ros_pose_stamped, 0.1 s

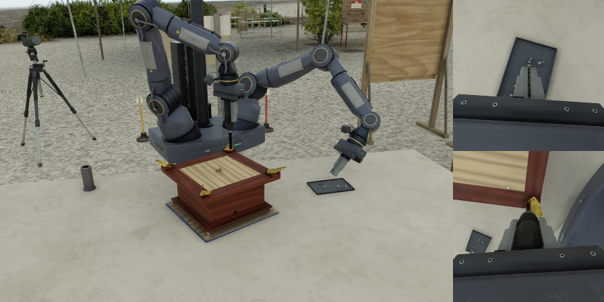R 335 -56 276, 0 0 -100, -95 -31 0, 31. L 533 271 60, -6 -64 -76, -100 9 0, 2. Base. Camera 1470 -656 659, -83 42 -37, 47 88 -3
right_pose: {position: {x: 0.3352, y: -0.0562, z: 0.2760}, orientation: {x: -0.809, y: 0.588, z: -0.002, w: 0.000}}
right_gripper: {position: 0.0314}
left_pose: {position: {x: 0.5330, y: 0.2707, z: 0.0596}, orientation: {x: 0.633, y: -0.693, z: 0.233, w: 0.253}}
left_gripper: {position: 0.0018}
base: {forward: 0.0000, left: 0.0000, turn_left: 0.000}

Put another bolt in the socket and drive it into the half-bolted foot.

right_pose: {position: {x: 0.3351, y: -0.0564, z: 0.2721}, orientation: {x: -0.809, y: 0.588, z: -0.001, w: 0.003}}
right_gripper: {position: 0.0214}
left_pose: {position: {x: 0.5331, y: 0.2707, z: 0.0596}, orientation: {x: 0.633, y: -0.694, z: 0.233, w: 0.253}}
left_gripper: {position: 0.0020}
